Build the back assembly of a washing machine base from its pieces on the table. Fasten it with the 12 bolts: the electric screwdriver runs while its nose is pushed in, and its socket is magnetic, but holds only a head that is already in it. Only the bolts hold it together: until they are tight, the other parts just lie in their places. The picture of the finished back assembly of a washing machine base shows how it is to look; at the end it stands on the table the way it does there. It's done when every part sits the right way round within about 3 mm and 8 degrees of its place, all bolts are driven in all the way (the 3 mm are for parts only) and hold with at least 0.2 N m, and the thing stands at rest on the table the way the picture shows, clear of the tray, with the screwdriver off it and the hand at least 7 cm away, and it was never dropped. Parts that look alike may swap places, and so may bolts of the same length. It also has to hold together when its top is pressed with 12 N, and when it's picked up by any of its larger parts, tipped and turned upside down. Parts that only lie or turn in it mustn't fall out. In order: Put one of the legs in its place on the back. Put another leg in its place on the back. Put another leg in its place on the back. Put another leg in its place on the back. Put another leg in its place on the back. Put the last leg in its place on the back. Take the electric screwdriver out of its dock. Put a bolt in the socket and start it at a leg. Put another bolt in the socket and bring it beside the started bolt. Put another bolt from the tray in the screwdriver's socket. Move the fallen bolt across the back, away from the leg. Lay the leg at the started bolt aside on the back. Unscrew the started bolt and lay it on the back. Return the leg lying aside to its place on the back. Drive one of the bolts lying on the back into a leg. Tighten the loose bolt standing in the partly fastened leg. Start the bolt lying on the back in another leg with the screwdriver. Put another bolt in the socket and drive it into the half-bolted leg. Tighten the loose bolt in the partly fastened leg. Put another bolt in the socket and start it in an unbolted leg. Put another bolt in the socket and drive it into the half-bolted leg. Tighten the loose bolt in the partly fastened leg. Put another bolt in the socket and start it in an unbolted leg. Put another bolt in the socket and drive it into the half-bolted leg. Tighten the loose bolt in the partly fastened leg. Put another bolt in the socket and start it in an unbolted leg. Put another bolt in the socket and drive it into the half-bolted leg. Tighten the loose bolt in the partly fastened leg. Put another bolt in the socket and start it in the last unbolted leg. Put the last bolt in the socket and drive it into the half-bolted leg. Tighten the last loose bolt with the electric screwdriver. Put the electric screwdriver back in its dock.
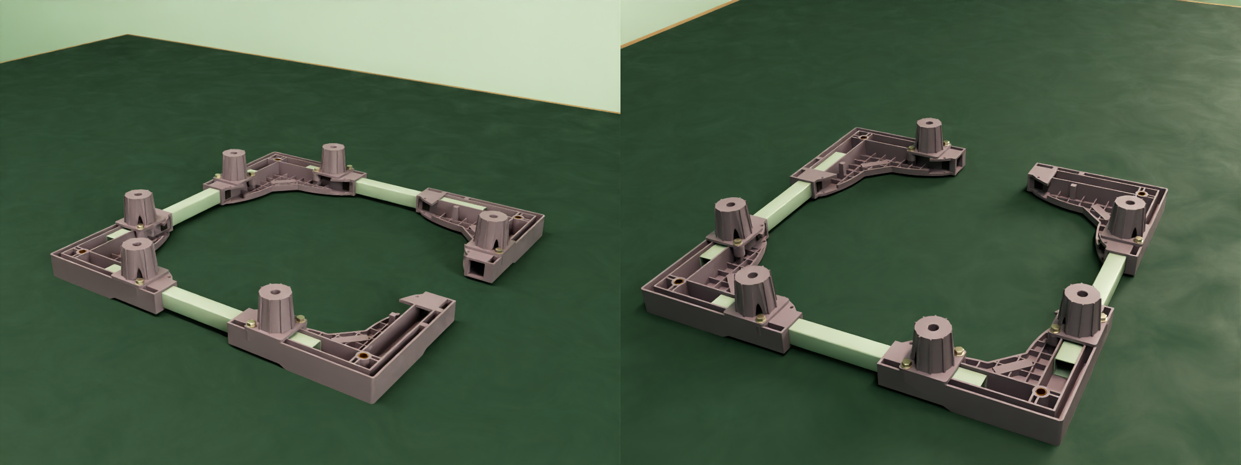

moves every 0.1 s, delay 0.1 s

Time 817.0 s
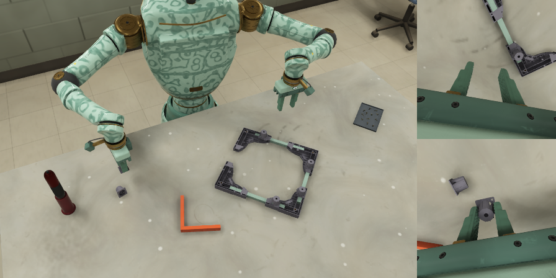C548 R424750445500600499444501583026e372700496 L570734503500600500407500463044e612697560

R550497505500467500500
R550498505500468500500
R550499506500467499500
R549498505500467499500
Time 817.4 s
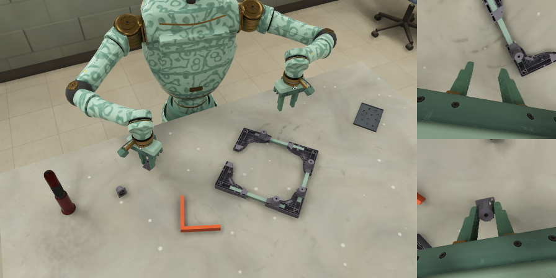C548 R446750447500600499410500544026e387703487 L570734503500600500407500463044e612697560

R548497504500467500500
R548496504499467500500
R549496505499467499500
R549496505500467499500
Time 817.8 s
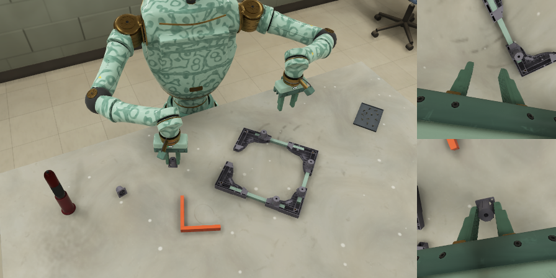C548 R467749449500600500400500494026e404705481 L570734503500600500407500463044e612697560

R549496506500466499500
R549497505499467499500
R550498504499467499500
R549498504499467500500
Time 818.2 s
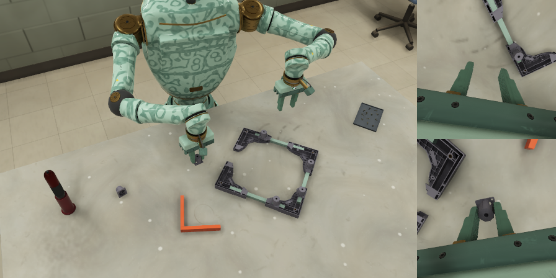C548 R489747451501600501416501446026e425706480 L570734503500600500407500463044e612697560

R546498505499469500500
R539503504499474499500
R530510503499480499500
R518517501499487499500
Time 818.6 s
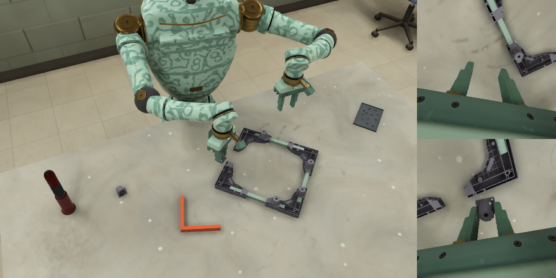C548 R509748453500600501449501414026e446706484 L570734503500600500407500463044e612697560

R508520499499494499500
R502519499
R500514500
R499508500
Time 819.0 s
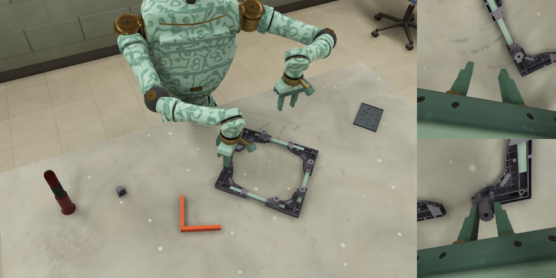C548 R514756453501600500460501408026e451709487 L570734503500600500407500463044e612697560

hold
hold
hold
hold
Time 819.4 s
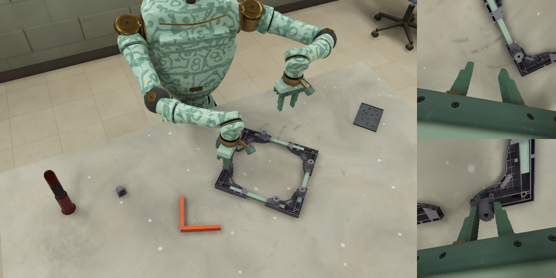C548 R514758453501600500460500408026e451710488 L570734503500600500407500463044e612697560

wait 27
R500501501501500500500
R500503500
R500504500
R500504501
R500504501
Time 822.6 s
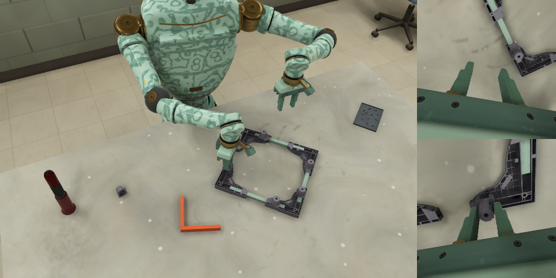C548 R514759452501600501460501408026e452710488 L570734503500600500407500463044e612697560

R500505501501500500500
R500505501
R500504501
R500503500
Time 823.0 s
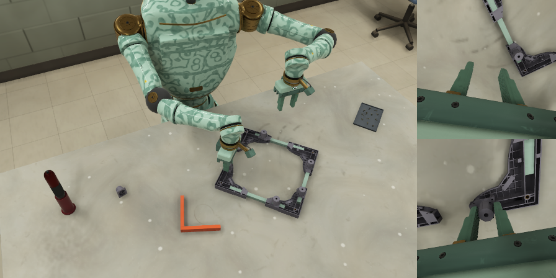C548 R514761453501600502460502408026e452711489 L570734503500600500407500463044e612697560

R500499500
hold
hold
R499499501
